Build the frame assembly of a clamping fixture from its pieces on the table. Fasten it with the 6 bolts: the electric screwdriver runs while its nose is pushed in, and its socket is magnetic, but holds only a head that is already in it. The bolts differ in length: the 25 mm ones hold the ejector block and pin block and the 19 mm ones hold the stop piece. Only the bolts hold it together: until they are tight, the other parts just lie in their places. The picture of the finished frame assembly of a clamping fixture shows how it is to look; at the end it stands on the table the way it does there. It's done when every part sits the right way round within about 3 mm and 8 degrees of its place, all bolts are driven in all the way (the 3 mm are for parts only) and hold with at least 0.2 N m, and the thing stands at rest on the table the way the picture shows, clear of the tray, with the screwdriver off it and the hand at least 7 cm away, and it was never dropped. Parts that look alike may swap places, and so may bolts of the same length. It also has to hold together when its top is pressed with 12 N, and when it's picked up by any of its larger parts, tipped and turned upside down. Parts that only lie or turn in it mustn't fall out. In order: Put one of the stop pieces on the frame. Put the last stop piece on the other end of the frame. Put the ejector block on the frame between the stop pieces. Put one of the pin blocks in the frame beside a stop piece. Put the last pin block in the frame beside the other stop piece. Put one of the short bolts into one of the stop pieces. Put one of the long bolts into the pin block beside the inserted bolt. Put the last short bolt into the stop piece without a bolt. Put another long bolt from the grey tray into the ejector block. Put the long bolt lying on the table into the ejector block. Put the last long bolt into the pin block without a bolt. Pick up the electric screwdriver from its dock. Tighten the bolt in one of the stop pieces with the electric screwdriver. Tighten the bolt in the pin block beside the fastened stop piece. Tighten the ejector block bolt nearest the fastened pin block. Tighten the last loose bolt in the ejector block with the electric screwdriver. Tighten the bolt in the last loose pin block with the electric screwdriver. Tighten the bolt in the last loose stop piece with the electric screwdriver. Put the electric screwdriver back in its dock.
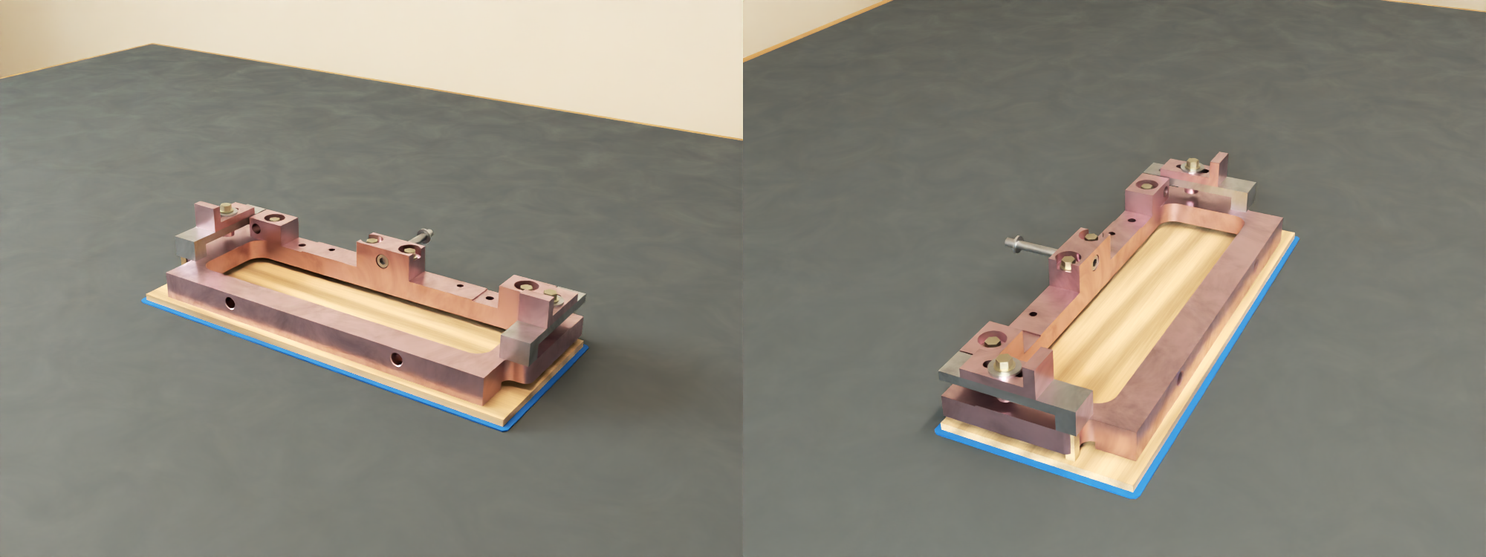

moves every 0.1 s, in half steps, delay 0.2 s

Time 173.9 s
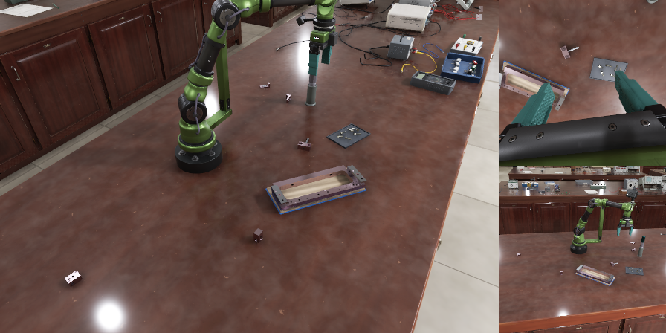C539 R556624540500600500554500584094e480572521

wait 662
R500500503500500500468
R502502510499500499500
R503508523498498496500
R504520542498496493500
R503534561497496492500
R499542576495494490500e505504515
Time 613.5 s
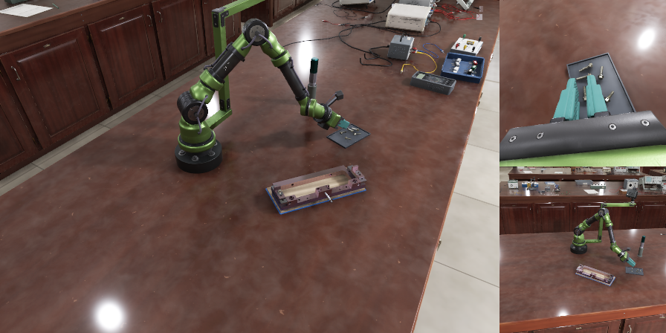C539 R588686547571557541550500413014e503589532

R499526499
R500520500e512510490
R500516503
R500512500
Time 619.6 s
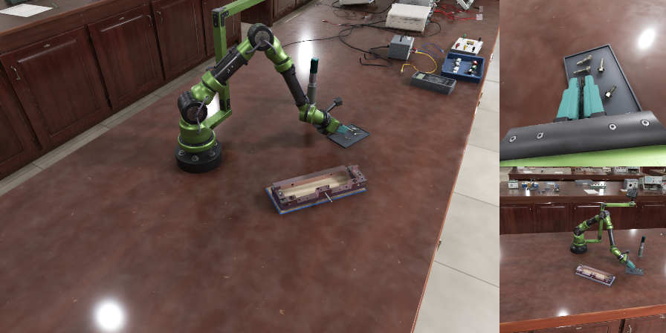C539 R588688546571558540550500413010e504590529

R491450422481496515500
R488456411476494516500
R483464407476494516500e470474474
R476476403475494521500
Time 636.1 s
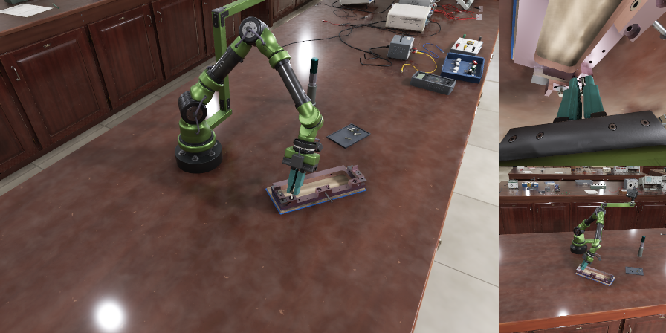C539 R528683449478589461586499449010e501585521

R500502500
R500502500
hold
R499502499
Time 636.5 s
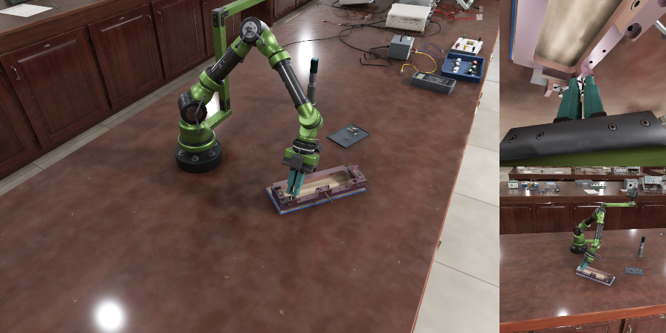C539 R528683449478589461586499449010e501586521

hold
R500502500
R500504500
hold
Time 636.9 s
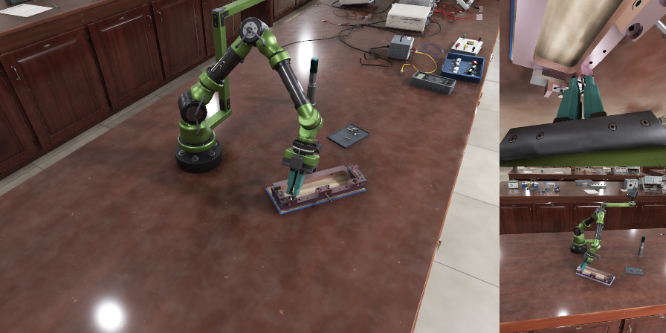C539 R527684449478589461586499449010e501586521

R501506501
R501508501
R500500500500500500500
hold
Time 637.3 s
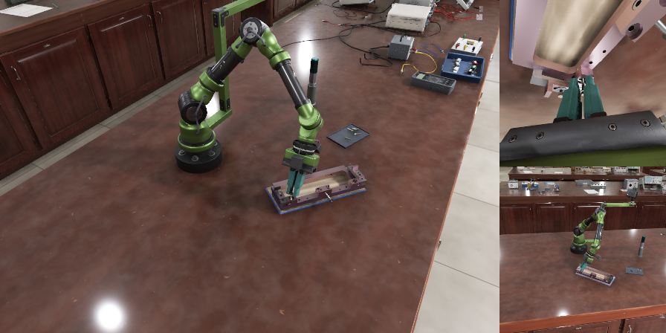C539 R527684449477589460586499449010e502586521

hold
hold
hold
hold
hold
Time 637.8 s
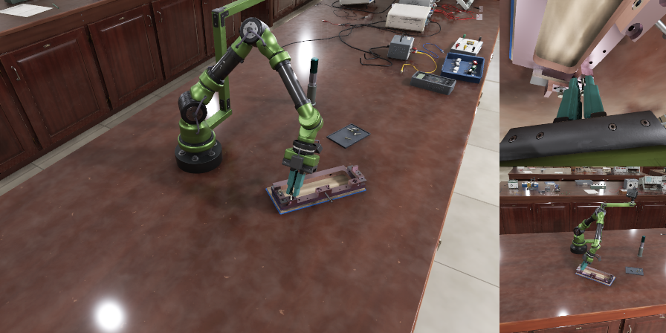C539 R527684449478589460586499449010e502586521

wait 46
R501498501503500500500
R503496503
R501498501500500500500
hold
hold
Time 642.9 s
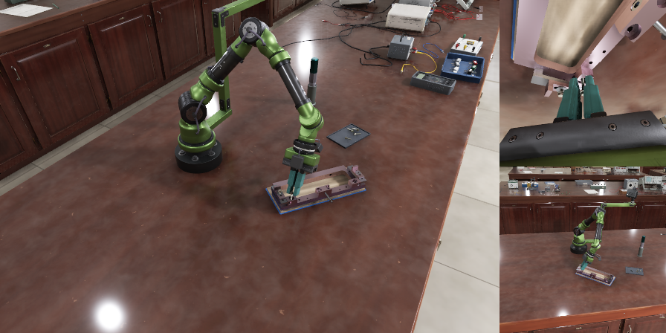C539 R528683449478589461586499449010e501586521

hold
R499502499
hold
R500504500
hold
R500502500
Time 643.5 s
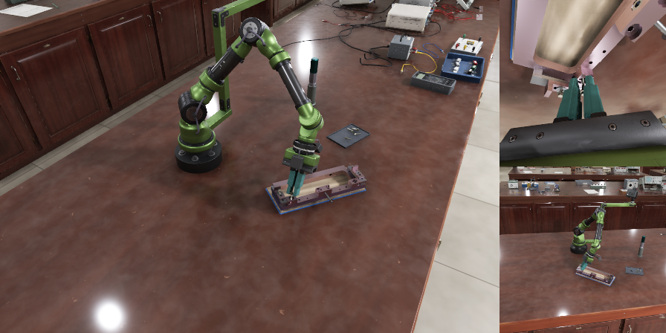C539 R528684449478589461586499449010e502586521

R499502499
R500502500
R500502500
R500504500
